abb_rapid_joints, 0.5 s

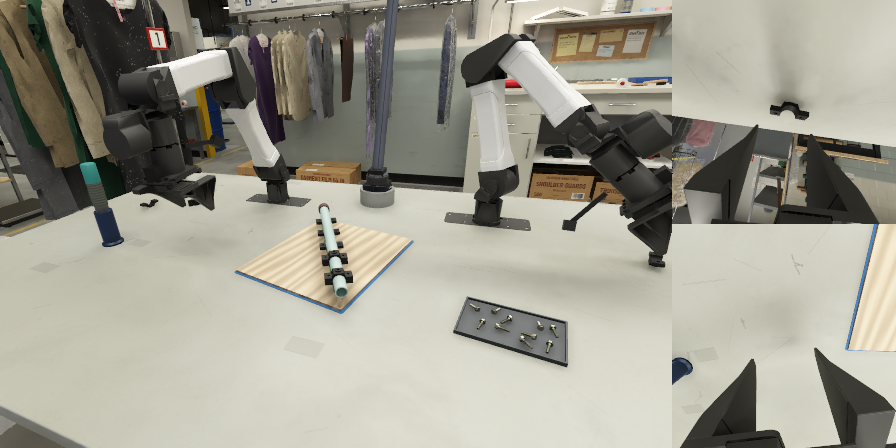R joints 1 29 70 85 90 0, 399 -296 114, -7 0 -100, -1 100 0, 75. L joints -60 -16 147 1 102 11, 195 594 48, 17 73 -66, -97 23 0, 64. Camera 971 268 381, -84 -35 -41, -37 93 -4
T_ROB_R: MoveAbsJ [0.6,29.0,70.4,84.5,89.9,-0.1], vmax, fine, tool0;
T_ROB_R: g_MoveTo 75.0;
T_ROB_L: MoveAbsJ [-60.4,-15.7,146.8,1.4,102.2,11.0], vmax, fine, tool0;
T_ROB_L: g_MoveTo 63.5;

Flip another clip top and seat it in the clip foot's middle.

T_ROB_L: MoveAbsJ [-61.0,-15.0,148.5,-1.2,101.9,10.7], vmax, fine, tool0;
